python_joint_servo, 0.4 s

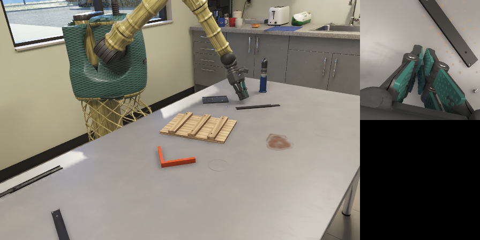R joints 132 -2 13 104 -80 -29 -63, 822 -164 795, 40 -30 -87, -59 -81 1, 6. Torso joints 528. Base. Camera 831 -1718 1374, -22 88 -42, 98 21 -6
arm.servo_j([2.301, -0.028, 0.225, 1.810, -1.400, -0.515, -1.096])
arm.gripper.move(0.006)
torso.move(0.528)
base.move(0.000, 0.000, 0.000)

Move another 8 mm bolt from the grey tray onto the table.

arm.servo_j([2.294, -0.036, 0.219, 1.810, -1.411, -0.505, -1.080])
arm.gripper.move(0.000)
